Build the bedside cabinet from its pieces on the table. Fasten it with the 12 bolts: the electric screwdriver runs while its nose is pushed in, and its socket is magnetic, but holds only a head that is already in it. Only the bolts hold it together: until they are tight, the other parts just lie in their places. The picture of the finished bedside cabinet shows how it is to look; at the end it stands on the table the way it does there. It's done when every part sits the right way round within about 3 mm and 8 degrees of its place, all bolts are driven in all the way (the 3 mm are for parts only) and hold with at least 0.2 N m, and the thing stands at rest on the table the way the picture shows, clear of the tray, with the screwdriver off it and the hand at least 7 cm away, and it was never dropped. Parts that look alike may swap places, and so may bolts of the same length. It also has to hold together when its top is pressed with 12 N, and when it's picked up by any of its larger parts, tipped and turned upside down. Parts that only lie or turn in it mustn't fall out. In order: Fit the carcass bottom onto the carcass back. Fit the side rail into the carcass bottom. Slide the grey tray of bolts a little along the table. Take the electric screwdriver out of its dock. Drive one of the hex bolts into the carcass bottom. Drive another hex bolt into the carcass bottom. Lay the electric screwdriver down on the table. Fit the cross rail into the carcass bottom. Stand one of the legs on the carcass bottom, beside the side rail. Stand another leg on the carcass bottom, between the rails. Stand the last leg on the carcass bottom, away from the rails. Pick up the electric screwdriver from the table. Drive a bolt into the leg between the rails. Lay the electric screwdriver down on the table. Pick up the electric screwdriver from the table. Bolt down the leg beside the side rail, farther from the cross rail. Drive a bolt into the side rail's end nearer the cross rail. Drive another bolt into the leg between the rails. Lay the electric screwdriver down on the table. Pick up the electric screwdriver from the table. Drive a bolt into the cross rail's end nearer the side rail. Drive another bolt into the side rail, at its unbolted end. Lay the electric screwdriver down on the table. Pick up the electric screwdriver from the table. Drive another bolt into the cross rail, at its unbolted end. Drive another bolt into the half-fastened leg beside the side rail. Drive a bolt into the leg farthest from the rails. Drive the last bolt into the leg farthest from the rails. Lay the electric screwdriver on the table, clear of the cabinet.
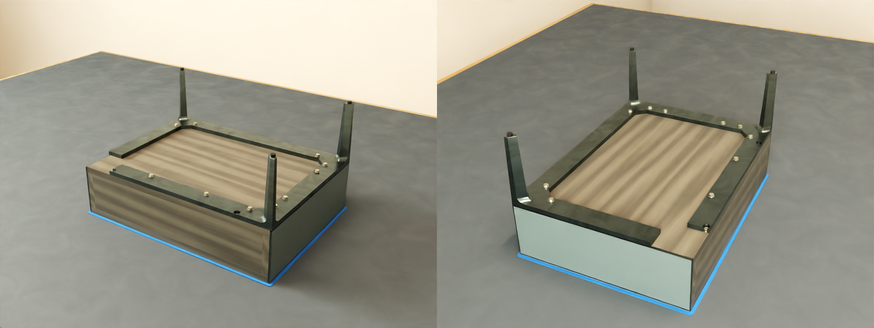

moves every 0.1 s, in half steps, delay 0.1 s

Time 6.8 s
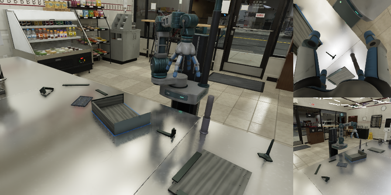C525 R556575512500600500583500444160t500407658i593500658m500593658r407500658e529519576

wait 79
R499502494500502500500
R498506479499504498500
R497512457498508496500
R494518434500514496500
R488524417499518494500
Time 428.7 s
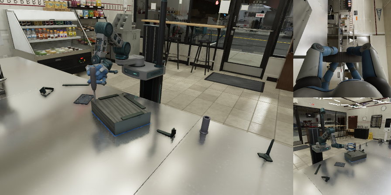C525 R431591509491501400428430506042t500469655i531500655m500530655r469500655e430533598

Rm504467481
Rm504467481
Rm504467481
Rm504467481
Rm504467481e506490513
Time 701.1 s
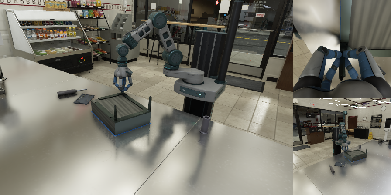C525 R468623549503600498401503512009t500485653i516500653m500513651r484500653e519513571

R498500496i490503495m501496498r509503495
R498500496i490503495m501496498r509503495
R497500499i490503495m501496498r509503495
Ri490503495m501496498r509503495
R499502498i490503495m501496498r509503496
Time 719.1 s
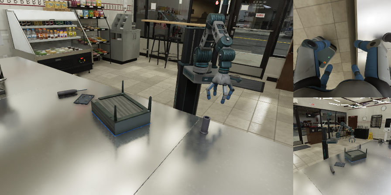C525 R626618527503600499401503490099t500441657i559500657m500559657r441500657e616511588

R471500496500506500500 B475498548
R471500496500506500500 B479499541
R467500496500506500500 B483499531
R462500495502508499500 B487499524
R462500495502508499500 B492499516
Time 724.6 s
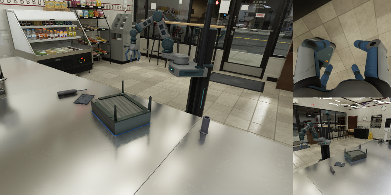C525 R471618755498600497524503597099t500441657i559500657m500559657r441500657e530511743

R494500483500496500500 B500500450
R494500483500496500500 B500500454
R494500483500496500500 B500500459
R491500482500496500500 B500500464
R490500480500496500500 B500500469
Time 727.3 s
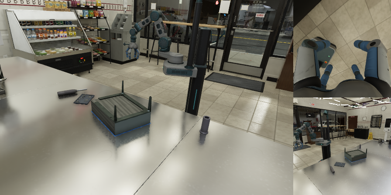C525 R461618774497600498536503593099t500441657i559500657m500559657r441500657e518511755

R501500497 B540501508
R504498504 B527501506
R508498507500502500500 B512501504
B505501506
R502498499500500500500 B506501511
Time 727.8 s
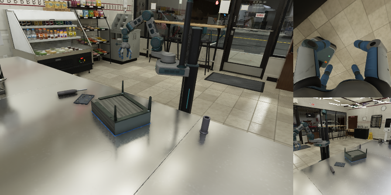C525 R447618773498600497535503594099t500441657i559500657m500559657r441500657e504511755

R491500487500496500500 B511501521
R487502473500494500500 B517501531
R487500464500492500500 B521502540
R486500462500492500500 B525502548
R488500463502492499500 B529502554
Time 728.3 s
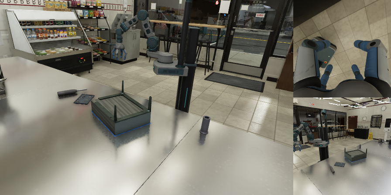C525 R431618752498600497519504598100t500441657i559500657m500559657r441500657e493511746

R491500469502494499500 B532502559
R495500471500494500500 B535503566
R497500472500494500500 B538503571
R498500474500494500500 B540503573
R500500482 B541504576
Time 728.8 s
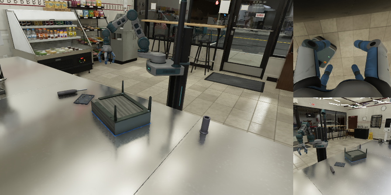C525 R405618701500600497485503599100t500441657i559500657m500559657r441500657e463511714

R503500487500498500500 B541504579
R503500487500498500500 B542504577
R501500497 B542504575
B541504575
R500500504 B539503573
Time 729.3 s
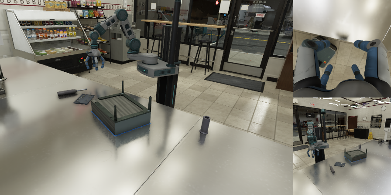C525 R394618652501600497457503590100t500441657i559500657m500559657r441500657e448511685

R498498505500502500500 B537503568
R495500512 B535503565
R493500513500504500500 B532503560
R491500518 B528502553
R487498522498506501500 B524502544
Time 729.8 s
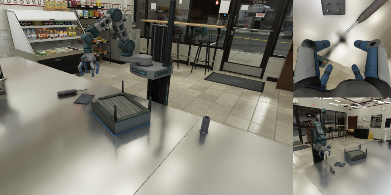C525 R395618609502600497437503577100t500441657i559500657m500559657r441500657e439511653

R482498527498508501500 B521502537
R482500527500506500500 B517502529
R480500528500506500500 B512501520
R478498531500508500500 B506501511
R478498531500508500500 B502501505
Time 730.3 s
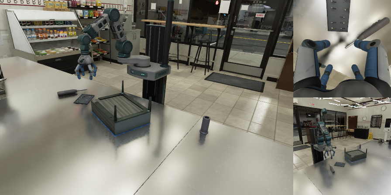C525 R394618596501600497433503574100t500441657i559500657m500559657r441500657e436511638

R482500527500506500500
R488500517500504500500
R493500508
R497500504
hold
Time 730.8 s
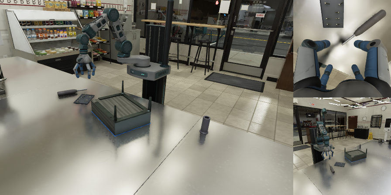C525 R391618600501600497435503576100t500441657i559500657m500559657r441500657e435511640

R499500503500502500500
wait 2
R498500501
R500500500 B500500500
hold
R499500498
R492502493500494500500
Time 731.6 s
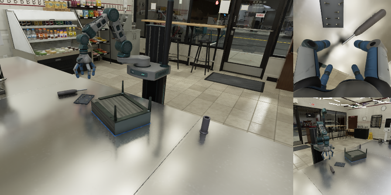C525 R391618600501600497436503577100t500441657i559500657m500559657r441500657e435511640

R484504486500488500500
R472510476501480502500
R458516465501470502500
R443522452501460502500
R430526445501452502500
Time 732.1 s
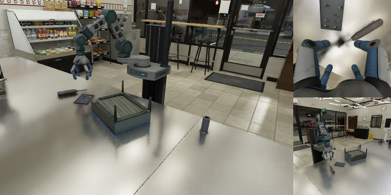C525 R383620594502600498422503563100t500441657i559500657m500559657r441500657e427517633

R425528443502450504500
R427526447502452504500
R439522454502458504500
R451518464501466502500
R465510475499476503500
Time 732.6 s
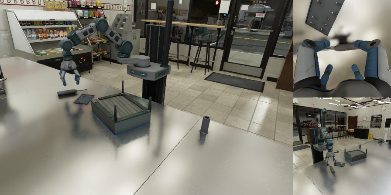C525 R365627580501600501403501525100t500441657i559500657m500559657r441500657e415533621

R477506485499486503500
R489502492
R496500497
hold
hold
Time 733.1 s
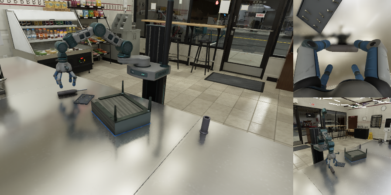C525 R361628577500600501401500516100t500441657i559500657m500559657r441500657e413536619

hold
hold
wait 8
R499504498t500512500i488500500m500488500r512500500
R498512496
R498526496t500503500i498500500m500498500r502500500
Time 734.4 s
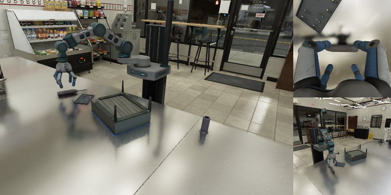C525 R361629577500600500401500517083t500449658i551500657m500552657r448500657e413537619

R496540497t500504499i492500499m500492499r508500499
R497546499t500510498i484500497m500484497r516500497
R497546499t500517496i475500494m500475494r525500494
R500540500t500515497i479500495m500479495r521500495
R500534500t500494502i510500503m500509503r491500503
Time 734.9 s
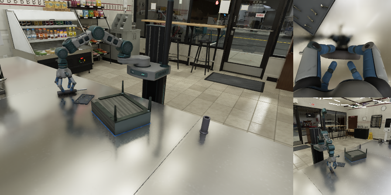C525 R359639577499600500401499517047t500465654i530500653m500531653r470500653e411542617

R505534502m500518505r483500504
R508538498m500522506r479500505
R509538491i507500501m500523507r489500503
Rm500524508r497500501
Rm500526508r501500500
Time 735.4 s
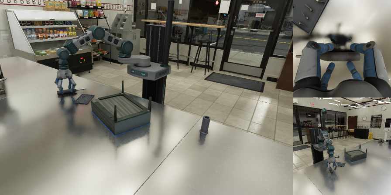C525 R359640578496600500402496519060t500454657i546500658m500533651r452500658e411542616

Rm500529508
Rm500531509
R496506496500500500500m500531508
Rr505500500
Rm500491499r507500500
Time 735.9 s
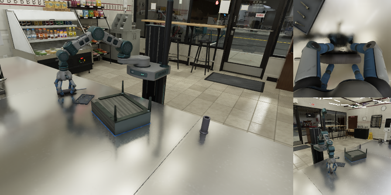C525 R359641578495600502402495520093t500454657i546500658m500566661r451500658e412541616

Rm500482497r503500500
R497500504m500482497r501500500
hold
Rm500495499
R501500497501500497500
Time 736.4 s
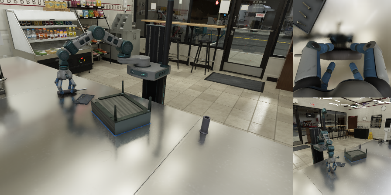C525 R359641579496600501402496520075t500454657i546500658m500548658r454500658e411541617

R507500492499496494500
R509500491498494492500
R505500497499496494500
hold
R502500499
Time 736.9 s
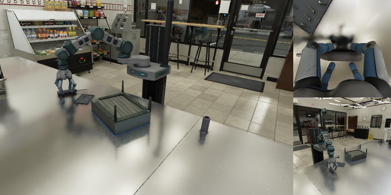C525 R360641577501600501401501517074t500454657i546500658m500547658r454500658e410543617

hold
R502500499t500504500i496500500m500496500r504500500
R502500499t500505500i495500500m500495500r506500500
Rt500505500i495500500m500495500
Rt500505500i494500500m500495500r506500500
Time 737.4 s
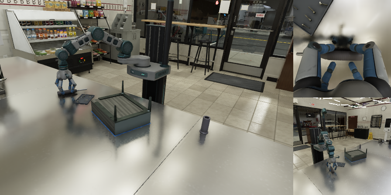C525 R360641577501600500401501517065t500458657i542500658m500542658r459500658e410543616

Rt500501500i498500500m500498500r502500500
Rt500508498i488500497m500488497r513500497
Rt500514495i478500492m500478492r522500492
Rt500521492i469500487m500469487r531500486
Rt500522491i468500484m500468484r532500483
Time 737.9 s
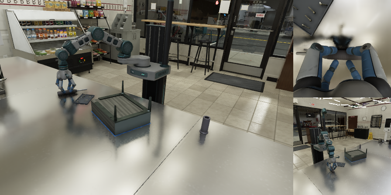C525 R360641577501600500401501517037t500471654i527500654m500527654r475500654e410543616

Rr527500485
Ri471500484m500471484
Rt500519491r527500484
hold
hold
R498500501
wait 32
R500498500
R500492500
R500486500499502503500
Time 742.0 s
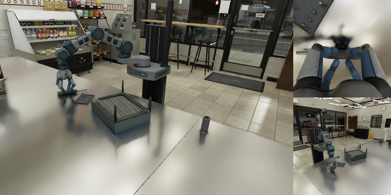C525 R360641577501600500401501517036t500471654i526500654m500527654r476500654e410543617

R499480498497508504500
R496474493496514506500
R492470488494522510500
R490468485492528515500
R486474485488536517500
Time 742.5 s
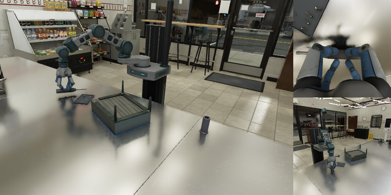C525 R359636576495600497404496527036t500471654i526500654m500527654r476500654e413538618

R482478482487542518500
R479480481485544519500
R482482482483542520500
R486486485484536517500
R488494488485530514500t500511496i481500490m500481490r516500492
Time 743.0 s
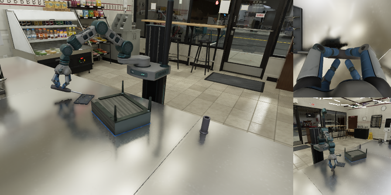C525 R354631571476597490422487562012t500483650i514500649m500514649r489500647e418532617

R490500489487522511500t500507499i487500494
R501500502502496499500t500507498i486500493
Rt500509496i484500490m500481489r516500491
R502500504t500510495i483500489m500480488
Rt500510495r517500490
